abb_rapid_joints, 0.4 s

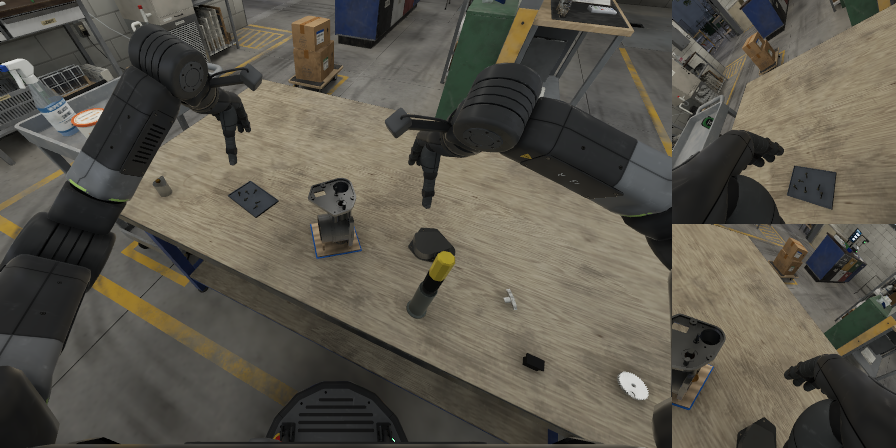R joints 79 45 -65 119 -125 94 -116, 469 -165 1060, 0 0 -100, 100 0 0, 96, tips 15 -12 123, 21 106 124, 4 106 125, -13 107 122, -28 104 102. L joints 65 31 -38 92 40 -96 33, 583 207 1065, 0 0 -100, -100 0 0, 96, tips 15 12 123, 21 -106 124, 4 -106 125, -13 -107 122, -28 -104 102. Torso joints 324. Base. Head 0 50. Camera 78 -3 1409, 63 0 -78, 0 -100 0
T_ROB_R: MoveAbsJ [78.6,45.4,-64.6,119.0,-124.8,94.4,-115.5], vmax, fine, tool0;
T_ROB_R: g_MoveTo 96.0;
T_ROB_R: Set_thumb [14.9,-12.0,123.1];
T_ROB_R: Set_index [21.1,105.6,124.2];
T_ROB_R: Set_middle [3.9,106.2,125.3];
T_ROB_R: Set_ring [-12.6,106.7,121.6];
T_ROB_R: Set_little [-28.2,104.4,102.2];
T_ROB_L: MoveAbsJ [64.8,30.7,-37.6,92.2,39.8,-96.2,33.3], vmax, fine, tool0;
T_ROB_L: g_MoveTo 96.0;
T_ROB_L: Set_thumb [15.0,12.0,123.1];
T_ROB_L: Set_index [21.1,-105.7,124.2];
T_ROB_L: Set_middle [4.0,-106.2,125.3];
T_ROB_L: Set_ring [-12.6,-106.9,121.5];
T_ROB_L: Set_little [-28.2,-104.4,102.2];
Set_torso [323.6];
Set_base [0.0,0.0,0.0];
Set_head [0.0,49.9];

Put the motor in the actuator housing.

T_ROB_R: MoveAbsJ [78.5,45.7,-64.5,119.0,-124.8,94.1,-115.7], vmax, fine, tool0;
T_ROB_L: MoveAbsJ [65.0,30.4,-37.8,92.0,39.6,-96.3,33.4], vmax, fine, tool0;
Set_base [38.2,100.5,-10.0];
